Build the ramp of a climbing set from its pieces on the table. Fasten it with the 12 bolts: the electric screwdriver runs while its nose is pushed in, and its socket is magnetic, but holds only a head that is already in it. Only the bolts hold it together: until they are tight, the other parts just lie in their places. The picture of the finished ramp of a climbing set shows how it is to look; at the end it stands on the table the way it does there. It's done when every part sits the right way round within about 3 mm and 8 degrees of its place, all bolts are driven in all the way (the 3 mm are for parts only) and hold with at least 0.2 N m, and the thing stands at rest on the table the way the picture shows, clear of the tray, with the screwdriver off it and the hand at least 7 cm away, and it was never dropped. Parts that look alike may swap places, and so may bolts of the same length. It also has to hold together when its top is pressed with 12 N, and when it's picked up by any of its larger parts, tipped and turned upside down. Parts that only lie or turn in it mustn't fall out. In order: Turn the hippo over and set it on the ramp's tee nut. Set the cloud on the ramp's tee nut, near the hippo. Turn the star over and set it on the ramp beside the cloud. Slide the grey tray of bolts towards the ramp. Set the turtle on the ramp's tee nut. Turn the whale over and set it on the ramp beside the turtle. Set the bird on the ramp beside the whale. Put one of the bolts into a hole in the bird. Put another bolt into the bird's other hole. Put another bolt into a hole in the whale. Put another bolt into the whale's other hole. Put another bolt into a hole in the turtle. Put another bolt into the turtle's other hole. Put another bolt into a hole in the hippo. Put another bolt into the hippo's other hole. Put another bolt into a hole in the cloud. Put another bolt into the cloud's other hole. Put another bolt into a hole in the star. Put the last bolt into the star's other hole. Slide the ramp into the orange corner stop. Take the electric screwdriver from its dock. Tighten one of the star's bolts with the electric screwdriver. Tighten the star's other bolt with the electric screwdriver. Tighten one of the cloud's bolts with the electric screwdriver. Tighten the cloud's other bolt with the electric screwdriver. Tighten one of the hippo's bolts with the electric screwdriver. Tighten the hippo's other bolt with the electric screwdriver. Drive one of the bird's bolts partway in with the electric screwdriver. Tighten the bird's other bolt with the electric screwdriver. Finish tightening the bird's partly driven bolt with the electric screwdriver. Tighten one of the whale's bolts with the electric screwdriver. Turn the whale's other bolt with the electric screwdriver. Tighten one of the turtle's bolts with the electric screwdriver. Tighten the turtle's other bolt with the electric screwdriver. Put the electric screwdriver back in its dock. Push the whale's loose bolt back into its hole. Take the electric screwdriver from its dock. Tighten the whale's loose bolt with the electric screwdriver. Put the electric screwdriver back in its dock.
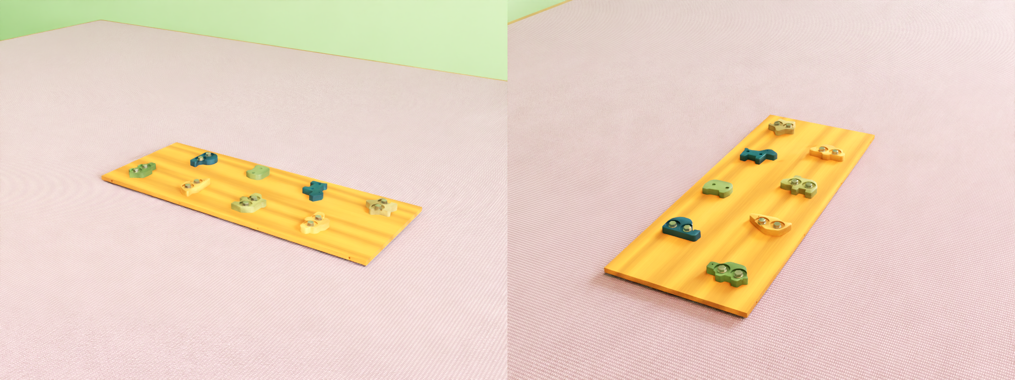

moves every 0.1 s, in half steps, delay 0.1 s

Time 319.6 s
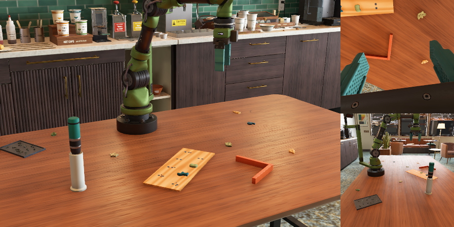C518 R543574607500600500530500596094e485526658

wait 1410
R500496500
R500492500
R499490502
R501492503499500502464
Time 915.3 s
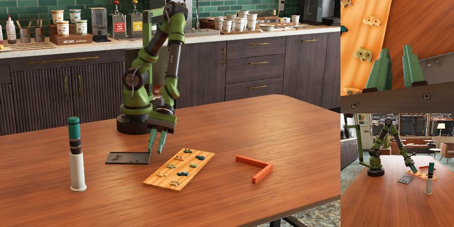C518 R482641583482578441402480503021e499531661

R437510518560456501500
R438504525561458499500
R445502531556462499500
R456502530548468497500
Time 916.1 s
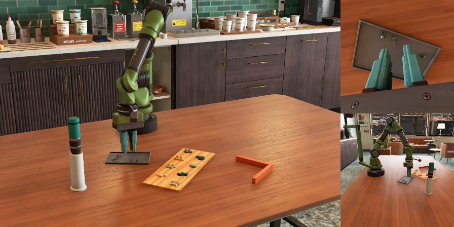C518 R463643591500600498413499450021e488532645

R499506502
R500504500
hold
hold
hold
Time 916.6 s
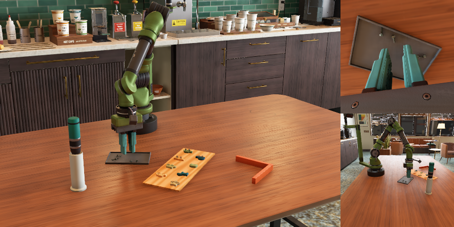C518 R463644592500600499414500449021e488533643

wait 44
R500500500500500500487
R502506501
R502514501
R503518499
R503516499
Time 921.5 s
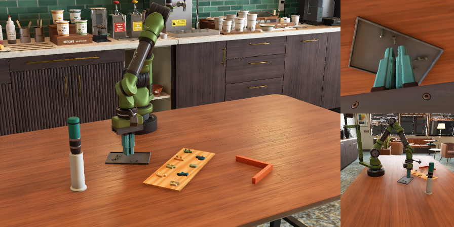C518 R463647592500600500414500449006e488534642

R502514501500498500500
R502514501
R500514500
R500512500
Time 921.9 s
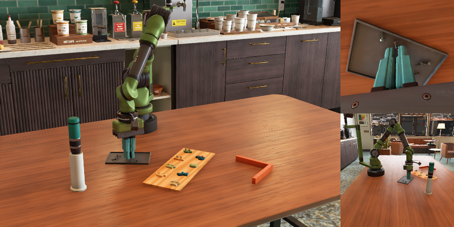C518 R464650592500600500414500448006e489536640

R500510500
R500508500
R500506500
R500504500
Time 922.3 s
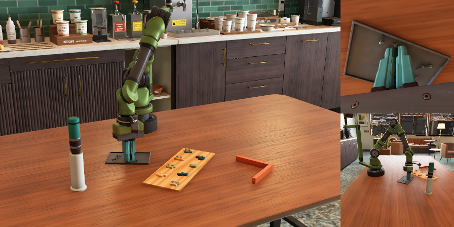C518 R464652592500600500414500448006e489537638

hold
R500500500500500500494
hold
hold
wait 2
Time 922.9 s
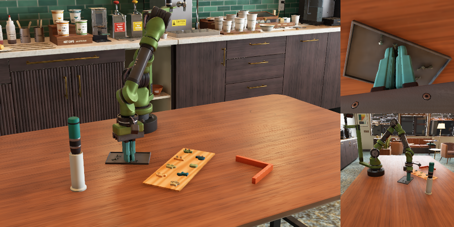C518 R464652592500600500414500448002e489537638

hold
hold
R500496500
R500490500
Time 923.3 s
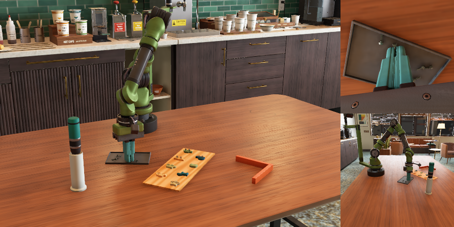C518 R464652592500600500414500448002e489537638

R500488500
R499490502
R500492513
R502496528
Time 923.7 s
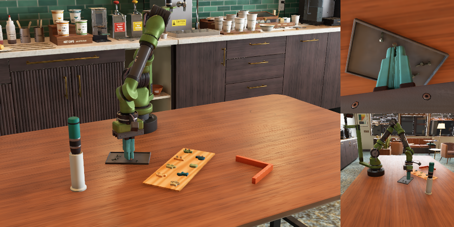C518 R464649593500600500414500448002e489535641

R501498534
R500502531
R500506518
R499512506
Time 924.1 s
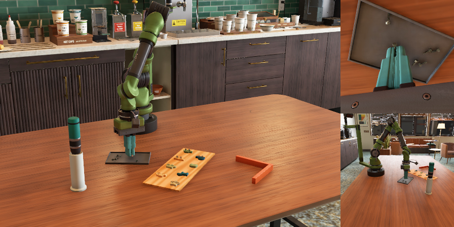C518 R464649599500600499414500448002e488533644

R499512502
R500510500
hold
R500502500500500500516
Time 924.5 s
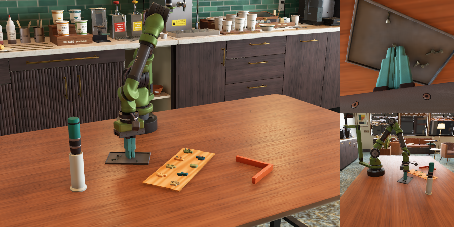C518 R464652599500600500414500448002e488534643

hold
hold
hold
hold
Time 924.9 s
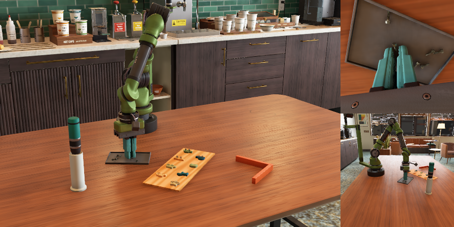C518 R464652599500600500414500448018e488534642

hold
R501500498
R504500493
R509498487502500501500
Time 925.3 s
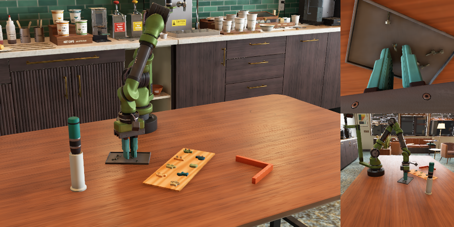C518 R464652599500600500414500448018e488534642

R511498483504500502500
R509498482
R509498482502500501500
R510498485502500501500
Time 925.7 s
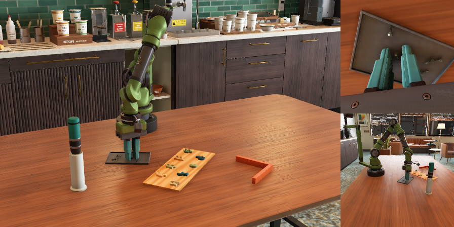C518 R466651595499600502414500448018e491536640

R507500490502500501500
R502500496
hold
hold
Re533516501
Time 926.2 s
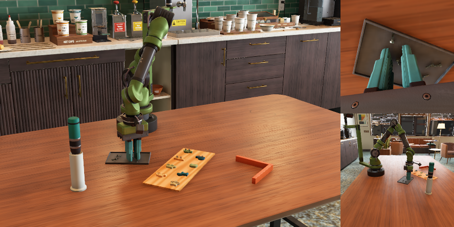C518 R467651594499600503414500448018e492537640

hold
hold
hold
hold
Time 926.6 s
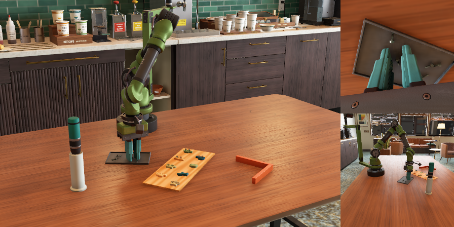C518 R467651594499600503414500448018e496539640

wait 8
R500500500500500500495
R500502500
R502504501500498500500
R502504501500498500505
R500504500
hold
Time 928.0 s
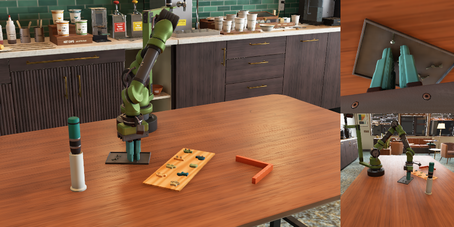C518 R467652594499600503415500448013e496539640

R500502500500500500487
hold
hold
hold
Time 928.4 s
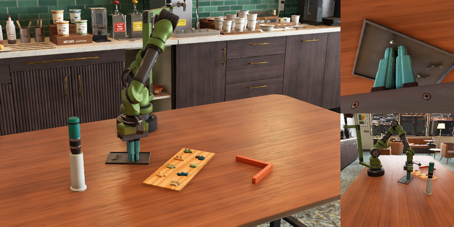C518 R467652594499600502415500448006e496539640

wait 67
R500500500
R500494500
R504486497495502502500
R509480491490504502500
R519474480480510504500
R529472470470518507500
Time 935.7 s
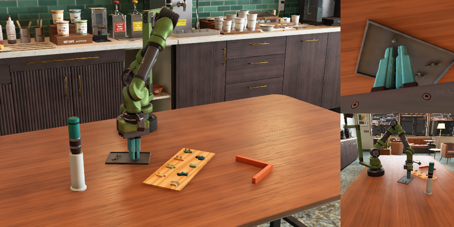C518 R468649593498600499414497449006e496537643

R541474458457526510500
R550478449444530510500
R552482450435534510500
R552482454432536506500
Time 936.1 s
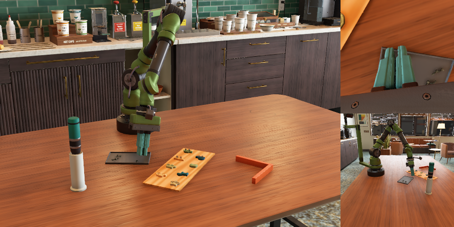C518 R477644584489594469407479469006e503535655

R548484461430536501500
R546490471428536496500
R543492481431538490500e559552520
R541492489435540488500
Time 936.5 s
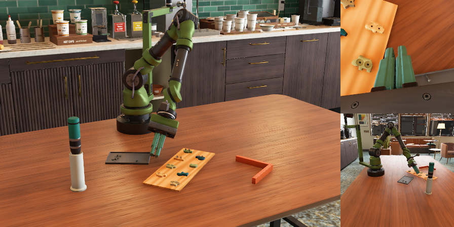C518 R489641575471563428405473515006e518545665

R536498495442538487500
R530506504453534488500
R521510506467526490500
R513512506480518495500
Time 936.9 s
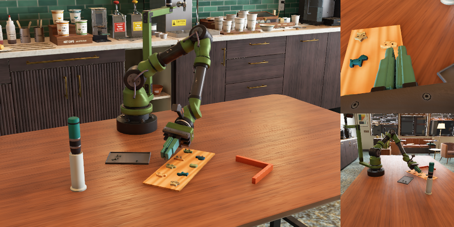C518 R496641575454535418412495547006e531561670

R505510503490510497500
R502510501
hold
hold
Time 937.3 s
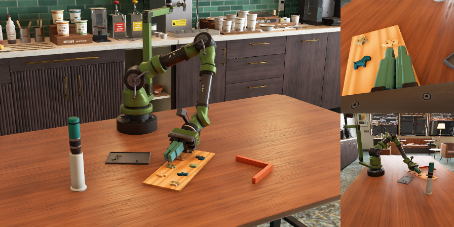C518 R497643575449530419415500553006e532564669

hold
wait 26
R498502499
R498506499
R498506499
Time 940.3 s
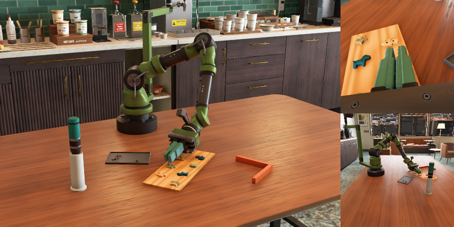C518 R497643575449530419415500553006e533564669

R501506498
R500506500
R500506500
R500504500
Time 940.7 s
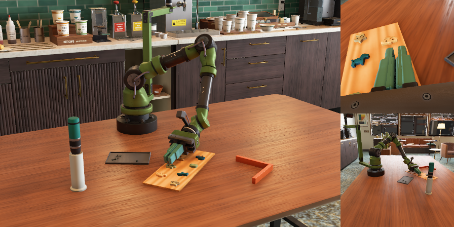C518 R497645575449530419415500553006e533565669

R500504500
R500504500
hold
hold
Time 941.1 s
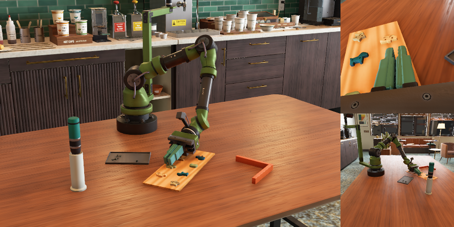C518 R497646575449530419415500553006e533566669

hold
hold
hold
hold
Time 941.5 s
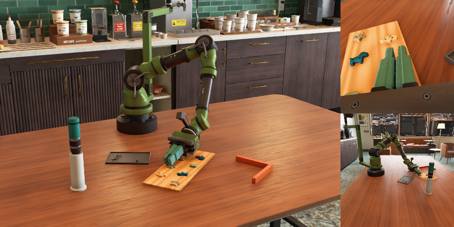C518 R497646575449530419415500553006e533566669

hold
hold
R500502500
hold
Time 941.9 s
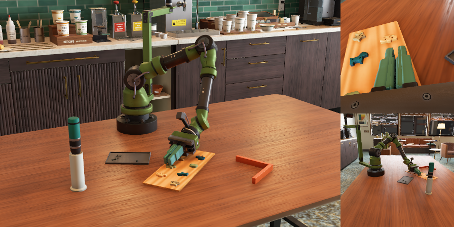C518 R497646575449530419415500553006e533566669

hold
R500500500500500500516
hold
hold
